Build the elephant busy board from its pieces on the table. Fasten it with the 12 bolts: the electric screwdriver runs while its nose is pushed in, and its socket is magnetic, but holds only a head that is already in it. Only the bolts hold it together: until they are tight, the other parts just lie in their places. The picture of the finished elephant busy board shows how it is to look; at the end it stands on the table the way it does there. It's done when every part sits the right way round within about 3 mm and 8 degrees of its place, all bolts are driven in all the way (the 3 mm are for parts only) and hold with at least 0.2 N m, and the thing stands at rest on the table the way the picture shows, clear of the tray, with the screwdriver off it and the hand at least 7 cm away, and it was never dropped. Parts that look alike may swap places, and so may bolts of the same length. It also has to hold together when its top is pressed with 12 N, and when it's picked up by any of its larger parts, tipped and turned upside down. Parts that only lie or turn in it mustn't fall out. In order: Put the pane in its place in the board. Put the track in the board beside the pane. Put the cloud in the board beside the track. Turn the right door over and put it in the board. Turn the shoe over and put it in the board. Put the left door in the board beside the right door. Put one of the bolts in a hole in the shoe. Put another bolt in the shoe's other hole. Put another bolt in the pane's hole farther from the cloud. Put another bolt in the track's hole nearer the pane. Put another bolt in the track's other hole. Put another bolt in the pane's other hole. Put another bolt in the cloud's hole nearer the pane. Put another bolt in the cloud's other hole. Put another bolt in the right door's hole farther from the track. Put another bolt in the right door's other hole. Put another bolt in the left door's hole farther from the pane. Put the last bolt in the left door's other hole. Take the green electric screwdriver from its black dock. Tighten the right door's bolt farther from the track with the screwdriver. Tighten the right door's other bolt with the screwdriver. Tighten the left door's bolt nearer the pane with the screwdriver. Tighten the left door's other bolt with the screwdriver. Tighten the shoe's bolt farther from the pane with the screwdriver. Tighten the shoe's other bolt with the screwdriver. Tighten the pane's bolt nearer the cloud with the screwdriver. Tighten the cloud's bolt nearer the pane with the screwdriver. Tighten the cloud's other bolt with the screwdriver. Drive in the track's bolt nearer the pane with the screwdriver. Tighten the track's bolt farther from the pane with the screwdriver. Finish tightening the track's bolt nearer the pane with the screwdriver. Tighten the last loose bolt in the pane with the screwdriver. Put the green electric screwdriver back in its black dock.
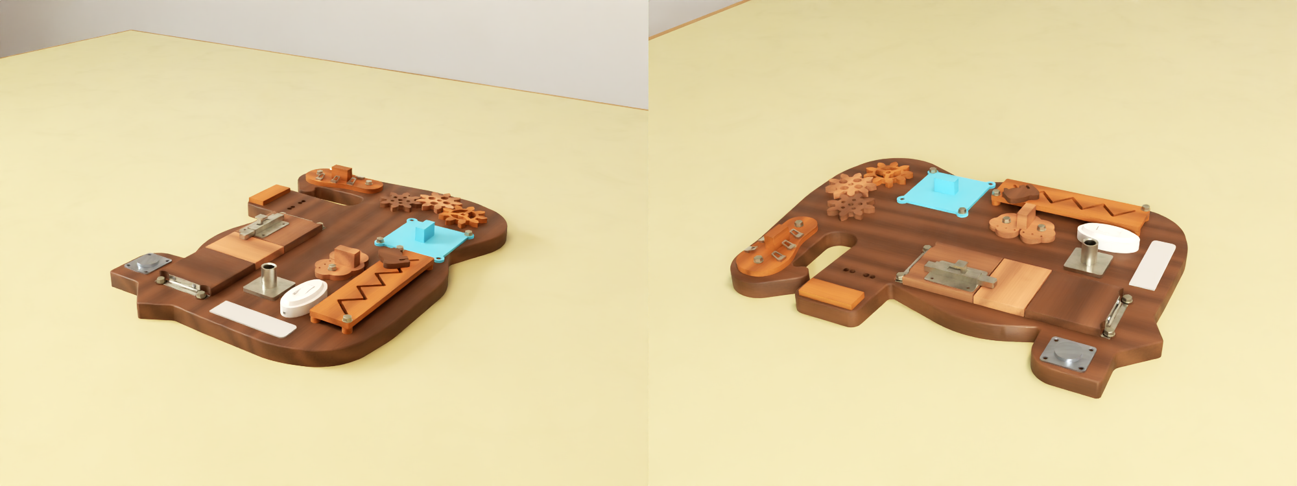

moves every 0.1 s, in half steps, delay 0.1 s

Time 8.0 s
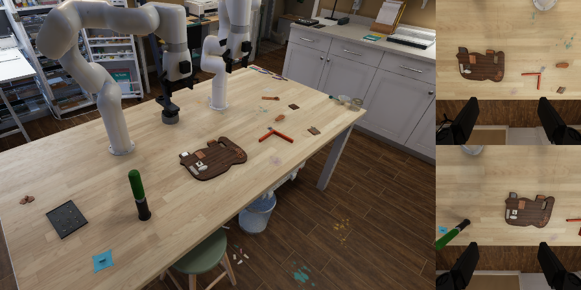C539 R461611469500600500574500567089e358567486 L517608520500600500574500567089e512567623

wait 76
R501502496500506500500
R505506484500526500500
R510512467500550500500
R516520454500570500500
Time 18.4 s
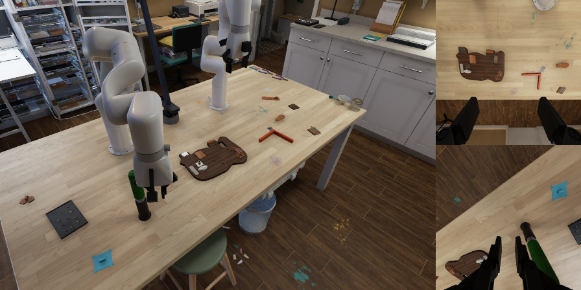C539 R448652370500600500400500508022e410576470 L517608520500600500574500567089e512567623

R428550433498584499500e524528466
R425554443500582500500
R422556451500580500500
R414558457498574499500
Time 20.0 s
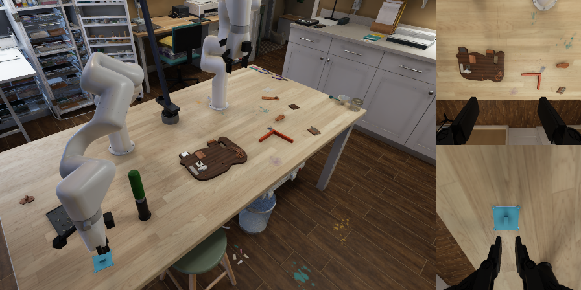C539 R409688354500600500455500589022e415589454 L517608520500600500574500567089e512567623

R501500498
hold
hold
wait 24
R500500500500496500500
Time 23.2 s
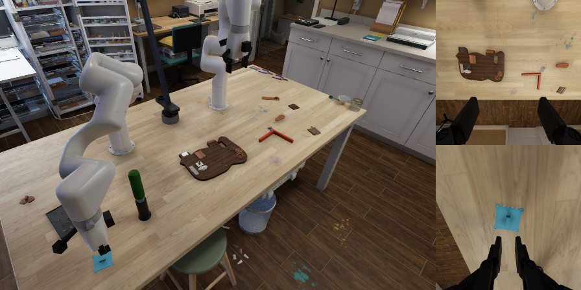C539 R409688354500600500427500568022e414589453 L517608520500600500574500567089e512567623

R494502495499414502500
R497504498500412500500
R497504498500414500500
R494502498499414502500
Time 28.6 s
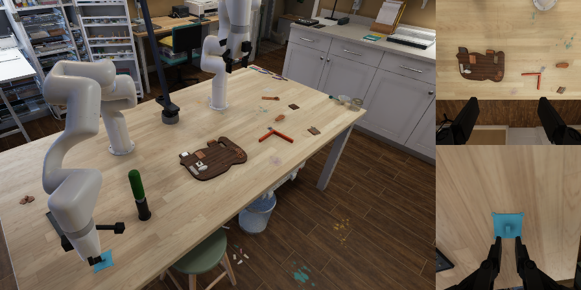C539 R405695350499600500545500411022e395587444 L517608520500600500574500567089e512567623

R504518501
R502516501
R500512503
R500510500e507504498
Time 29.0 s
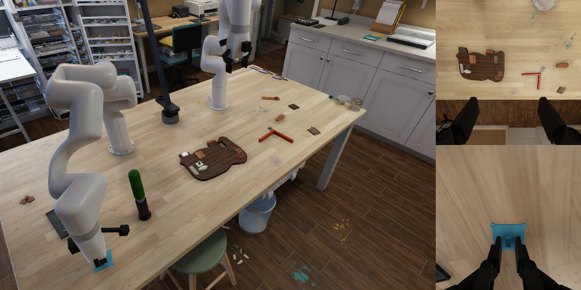C539 R405699351499600501545501411022e396588443 L517608520500600500574500567089e512567623

R500506500
R500504500
hold
R500502500
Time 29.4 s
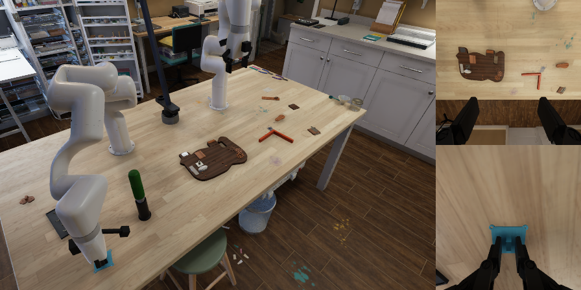C539 R405700351499600501545501411022e397589443 L517608520500600500574500567089e512567623

R500502500
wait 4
R500500500500500500478
hold
hold
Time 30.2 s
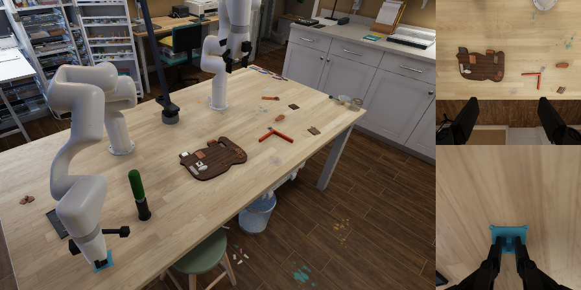C539 R405701351499600501545501411022e397589443 L517608520500600500574500567089e512567623

hold
hold
hold
hold
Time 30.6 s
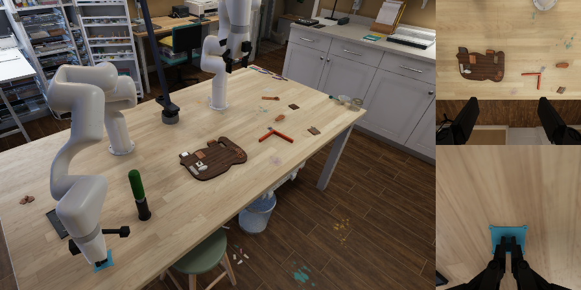C539 R405701351499600501545501411007e397589443 L517608520500600500574500567089e512567623

hold
hold
hold
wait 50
R500488500 L505504504500490500500
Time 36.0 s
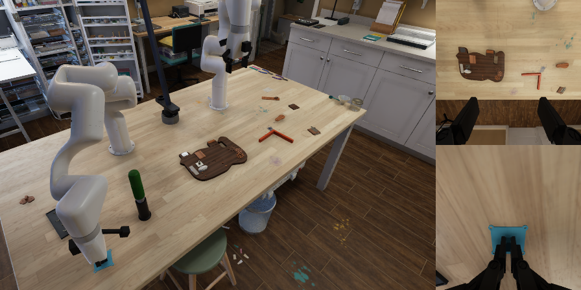C539 R405701351499600501545501411007e397589443 L517608520500600500574500567089e512567623

R502462501 L514510511500470500500
R516442500 L522520520500448500500
R539442503 L529528528500430500500
R569462509501498498500 L534532532500420500489
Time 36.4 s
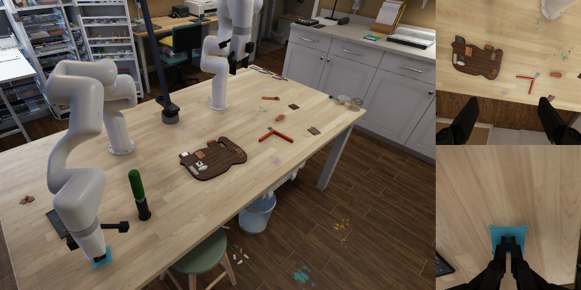C539 R409692351499600501545501411007e396585446 L521612523500600500549500587089e511568627

R592474509500496500500 L539534531499414502500
R605484512500496500500 L542536528500416500470
R611496521502496501500 L548538523500416500500
R610502528 L551536523498416499466
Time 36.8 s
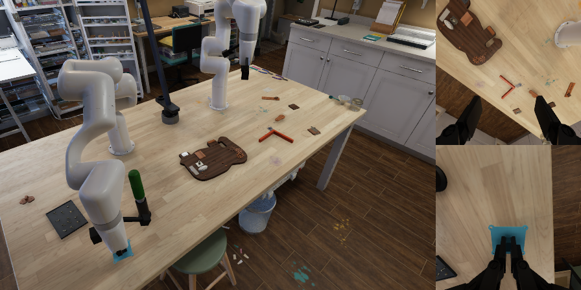C539 R432688355499600501547501412007e402586448 L531620530500600500482500598068e506569632

R610500531500496500500 L557536525498414499500
R604496533 L560536530500416500483
R600498541500498500500 L565538536499414502500
R601500549500496500500e537504521 L568540543497414500500
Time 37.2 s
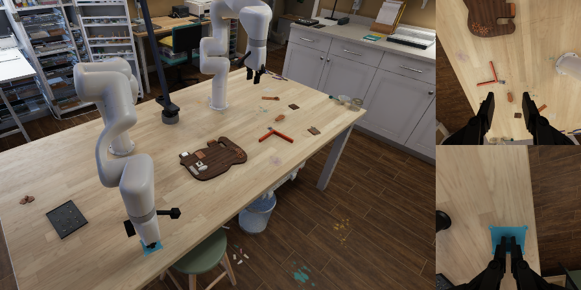C539 R451688361499600501548501413007e408587450 L542627535500600500434500575046e501569634

R599502553 L573542553498414499500
R595502554 L575542560500416500500e478504508
R591502559500498500500 L572540567500416500500
R589500565500496500500 L564540571498420499500
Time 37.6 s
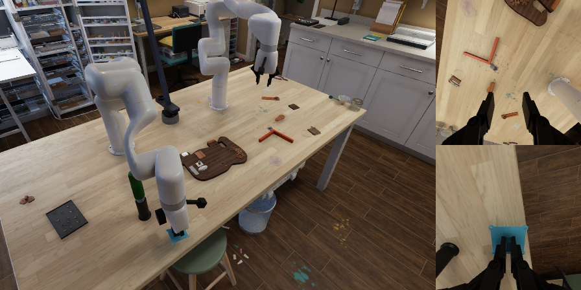C539 R473688374499600501551501414007e415588455 L559637549500600499401500517046e496570635

R585500570 L561542574498426499500
R580500576500498500500 L560544578500430500500
R578498582 L555544582500432500500
R569498583500498500500 L550542585500436500500
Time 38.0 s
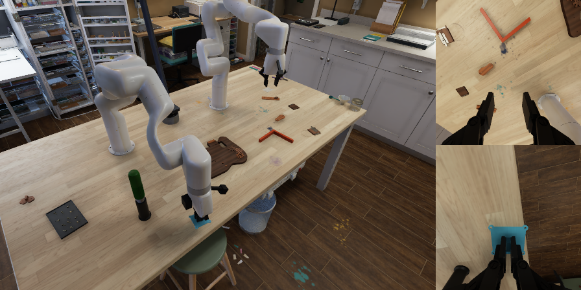C539 R487688388499600501552501414007e420588460 L569644563500600499404500472046e490570635

R567498586500496500500 L548540591500438497500
R562500592 L542540595500442497500
R556498593 L537542598500444500500
R550498591500498500500 L531542596500446500500
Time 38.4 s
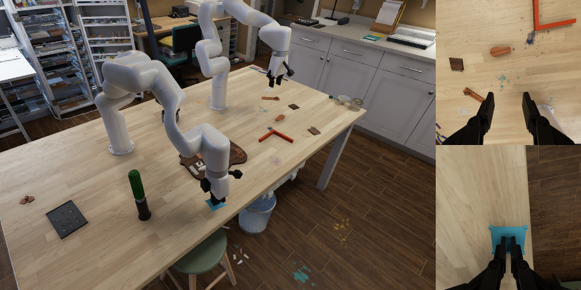C539 R500688406499600501553501415007e423586467 L578653582501600499424500435046e486570633

R548496597e512490540 L524546598501448498500
R543500603500496500500 L518546596500452497500
R539500605 L510548600500452497500
R534500606500498500500 L505550601501454498500
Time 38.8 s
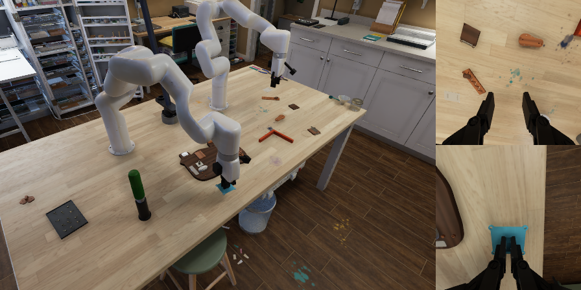C539 R509687427499600501555501416007e424584475 L583662603502600499452500412046e483570630

R529500612502496501500 L497554597500458500500
R520498613 L496558596501464498500
R513500610500498500500 L498562596500468497500
R507502607500498500500 L503560584501478498500e534488486
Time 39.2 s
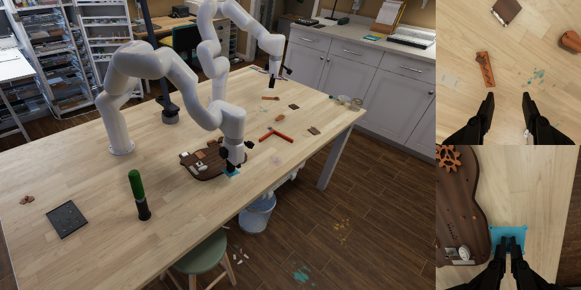C539 R514688452499600501556501417007e423581482 L582676625502600499480500402046e484568626

R504500608500496500500 L509558573501484498500
R502500601500496500500 L512552550501492498500
R498510583 L508550529
R496524560502498501500 L504538511501500498500
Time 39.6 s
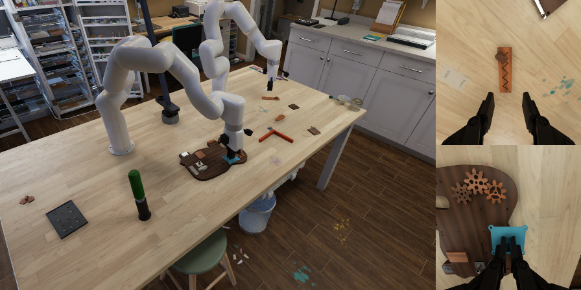C539 R514688469499600501558501418007e422579488 L584685634502600499486500401046e496566622

R497530536500498500500 L502522501
R497528513
R500518503 L501500498
R502508501
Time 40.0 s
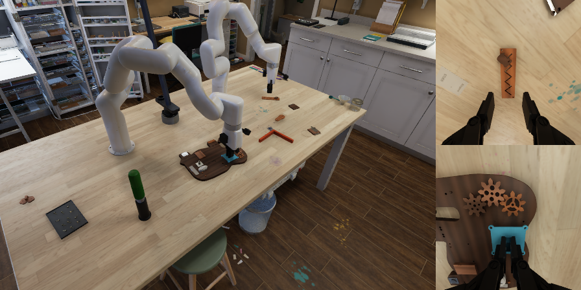C539 R513693474499600501558501419007e423580489 L584688634503600500486500401046e499565621

R500506500 L500500500
R500504500
R500504500
hold
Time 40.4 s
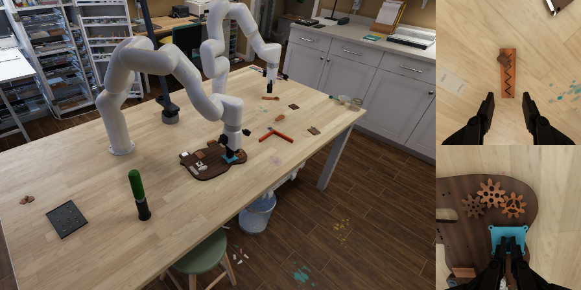C539 R513694474499600501559501419007e424580489 L584688634503600500486500401046e499565621

hold
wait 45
R500504500
R500514500
R500524497501500498500
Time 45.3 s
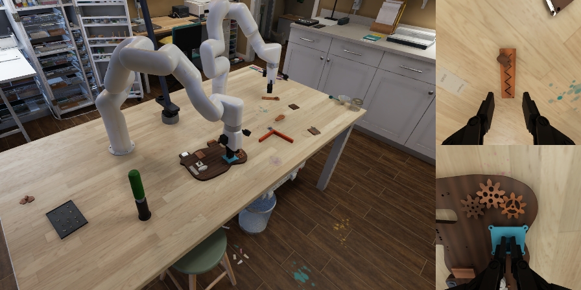C539 R514695474499600501559501419007e424580489 L584688634503600500486500401046e499565621

R500518497
hold
hold
R500502500
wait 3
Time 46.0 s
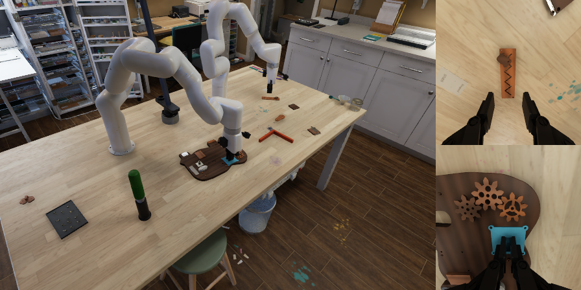C539 R514698474500600501559501419007e425581489 L584688634503600500486500401046e499565621

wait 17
L506506499
L517526498
L527542495
L524546499
L520538503501498498500
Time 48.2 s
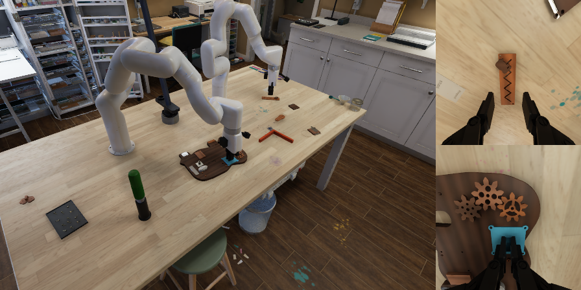C539 R514698474500600501559501419007e425581489 L587694634502600500485500401046e513565610

L510532503
L506524499
L500516500
L501510498500500500500
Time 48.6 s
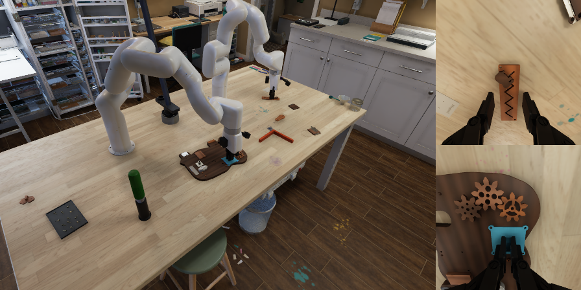C539 R514698474500600501559501419007e425581489 L589700634503600500486500401046e522567601

L500506500
L500504500
L500504497
hold
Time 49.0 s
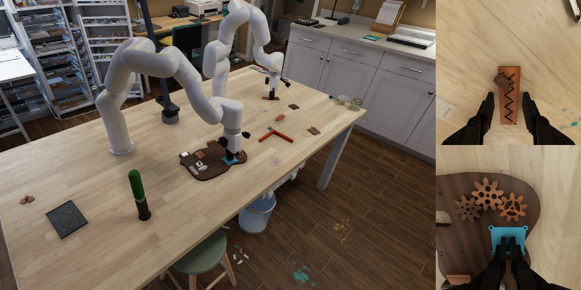C539 R514698474500600501559501419007e425581489 L589701634502600500486500401046e523568600

hold
hold
hold
hold
hold
L500500500500500500474
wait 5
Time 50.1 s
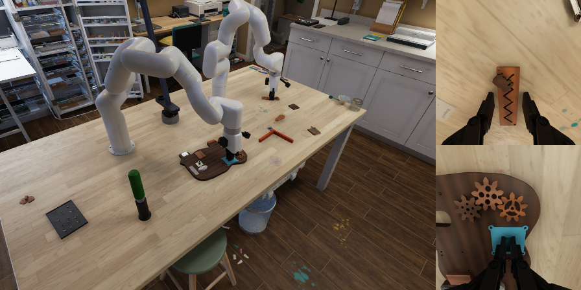C539 R514698474500600501559501419007e425581489 L589701634503600500486500401045e523568600

hold
hold
hold
hold
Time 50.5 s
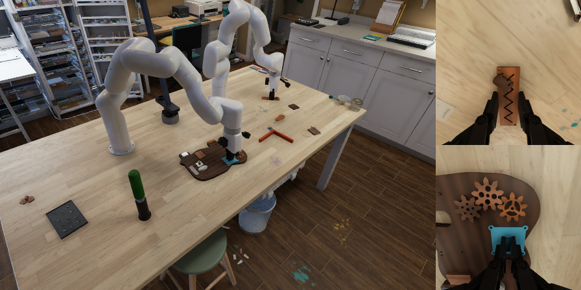C539 R514698474500600501559501419007e425581489 L589701634503600500486500401032e523568600

hold
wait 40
R499502502500500500515
R499502502500500500508
hold
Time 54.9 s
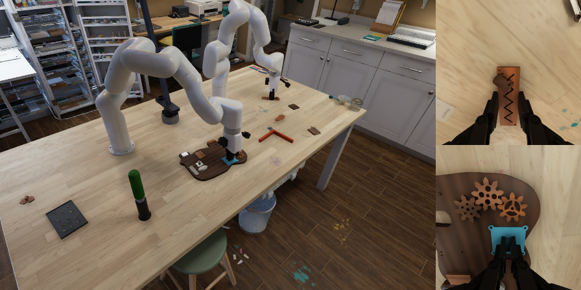C539 R514698474500600501559501419007e425581489 L589701634503600500486500401032e523568600

hold
R503498500 L500498500
L501476498
L502450494
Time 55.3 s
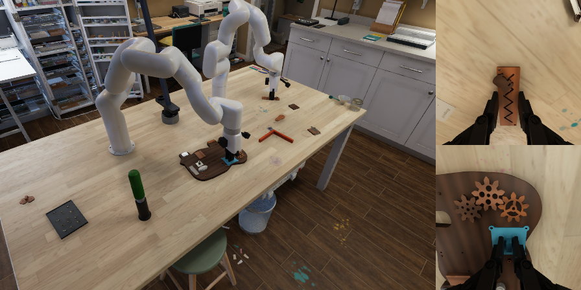C539 R514698474500600501559501419015e425581489 L589700633502600500486500401032e521567601

L495444473499496502500
L483456451498494503500e409494602
R500494500 L479466427499490502500
R500486500 L479472407500488500500
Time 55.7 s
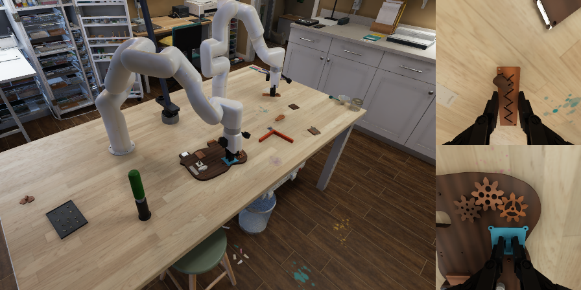C539 R514698474499600501558501419015e425581489 L587690625502600499491500400032e503565619

R500472500 L478486393500488503500
R500464500 L481494388500488503500
R490454497500510500500 L481498385499488502500
R475448496500522500500 L478500389499488502500
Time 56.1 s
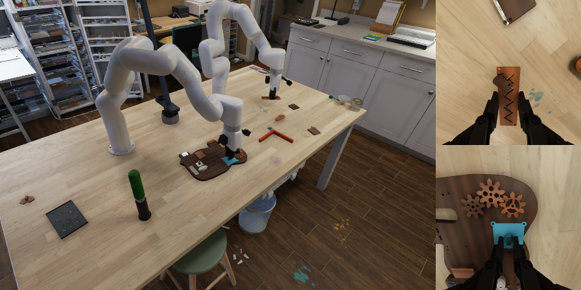C539 R514692474500600501558501419015e421578489 L584688605501600500499500400032e499565620

R447448489500544500500 L478500393497490500500
R420456485499566502500 L473500392499490502500
R397464482500580503500 L467502390499490502500
R392466486502584501505 L464500390500490500500
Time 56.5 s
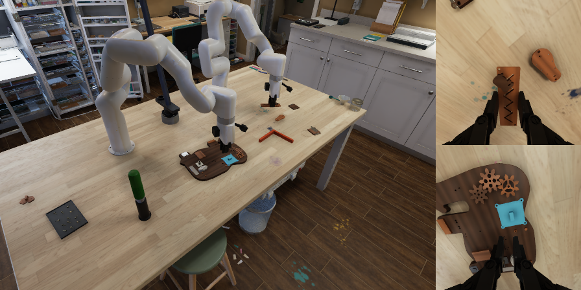C539 R501682472500600500526500403015e407570491 L578688583501600500507500400032e501564616

R392468486500584500500 L458498395499490502500
R393472487499584502504 L450498402499490502500
R393478490500584503500 L446498404499490502500
R393482490500584503500 L447498402500490500500
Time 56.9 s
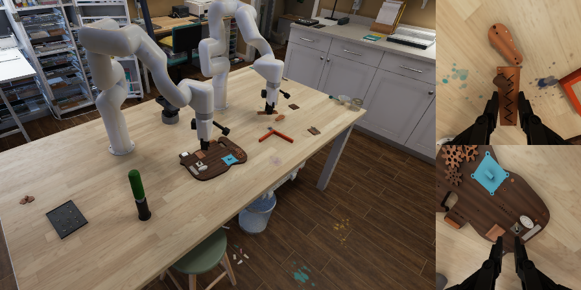C539 R476675469501600500459501409019e385564492 L568688559500600500515500401032e503564612

R399484486500584503500 L447496399498490499500
R408482481500584503503 L445498398499490502500
R424482470502586501500 L444502400499490502500
R439486464502584501500 L446504404499490502500
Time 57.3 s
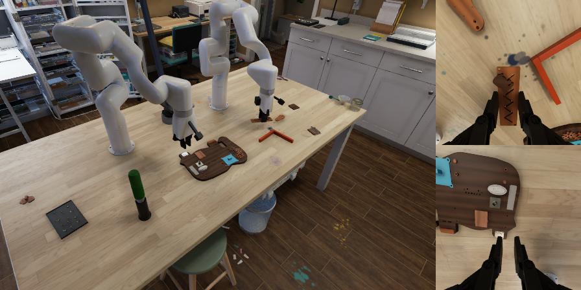C539 R459672465500600501419501441019e366565496 L558688541500600500521500402032e505564604

R454486456500584503500 L442506403500490500500
R467488451500582503500 L441502407500490500500
R472488442499586502500 L435502405500490500500
R468490441499584502500 L440498409500490500500
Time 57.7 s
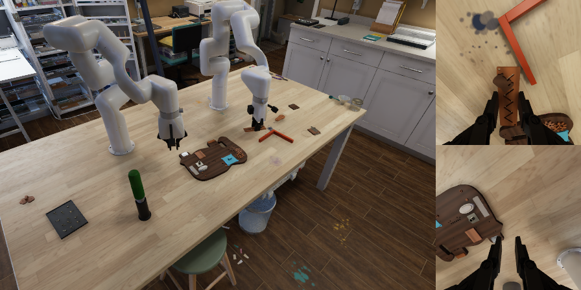C539 R449669455500600501400500506022e362565500 L544689519500600500530500405032e506565594

R459490439499584502500e497502510 L435500408500490500500
R450488435500586500500 L430500404500488500500
R438490430500584500500 L426500406500488500500
R429492426500582500500 L426496406499488502500
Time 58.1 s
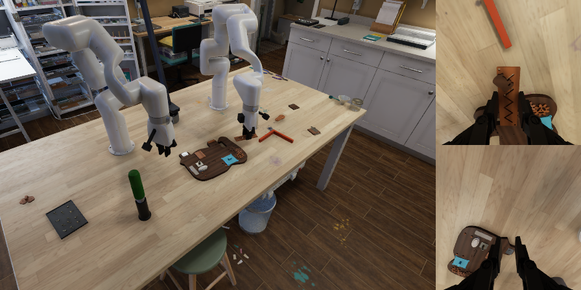C539 R439667442501600501421500561022e361566503 L530689500499600501537501407032e506568582

R422494425500580503500 L425496408500488500500e483520444
R417496427500574503500 L429498413500486500500
R413496433499568502500 L426496413500486500500
R405496440500564500500 L427494412498484499500
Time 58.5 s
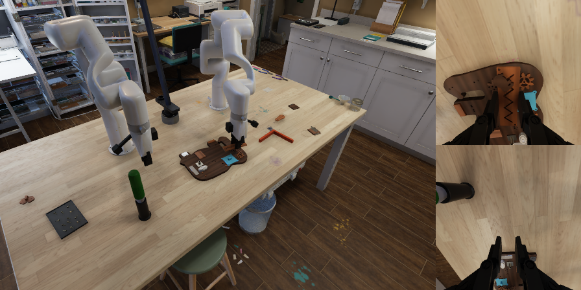C539 R422666427500600501464499593022e362566507 L515688481499600501546501411032e503573571

R402496450500558500500 L427494412498486499500
R395498452499556502500 L428496410500486500500
R393500461499554502500 L438502420501486498500
R394500470499552502500e499504514 L450514435501488498500
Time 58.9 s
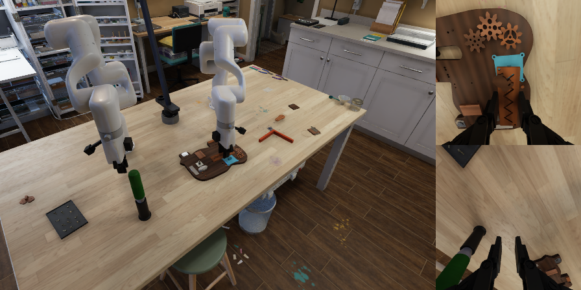C539 R401666418501600501504499600022e363567510 L501687463500600501555501417032e499580559

R395502478499550502500 L469524458500492500500
R397504485499548502500 L488530480
R391506490500548500500 L496526492
R394506495500544500500 L498518499
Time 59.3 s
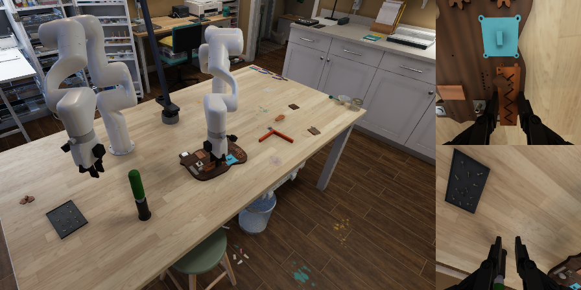C539 R379666414501600500539500592022e364567513 L496693458500600502558502419032e497586553

R388508503500546503500 L501508498
R393510512500544503500
R391512518499544502500 L500502500
R389512522500544500500 L500502500
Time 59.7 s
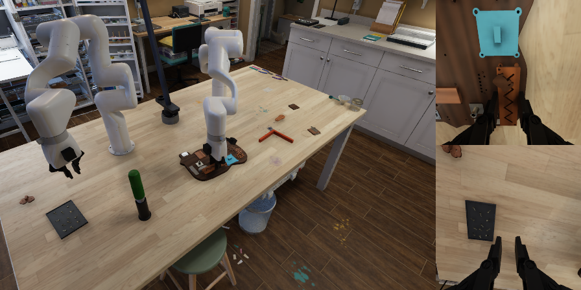C539 R359668416500600500563500578022e366567514 L496694457499600501558501419032e497586552

R391514518500540500500
R396518509500534503500 L502502501
R399526492500528503500
R403530471499520502500
